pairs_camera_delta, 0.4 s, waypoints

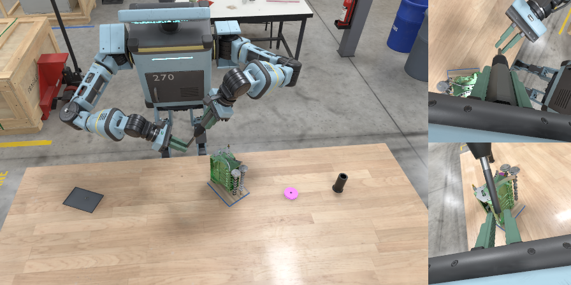R -120 19 1276, 87 39 31, -8 72 -69, 16. L -28 -76 1167, -49 57 66, -36 -82 45, 31. Base. Camera 1191, 0 -69 -72

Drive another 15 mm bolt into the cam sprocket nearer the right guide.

R: position x=-3 y=-1 z=-1 rotation rx=+0.0 ry=+0.1 rz=-0.1 | L: position x=+6 y=+0 z=-3 rotation rx=-0.3 ry=+0.9 rz=-0.9 grip=-31 | base forward=+0 left=+0 turn_left=+0.0
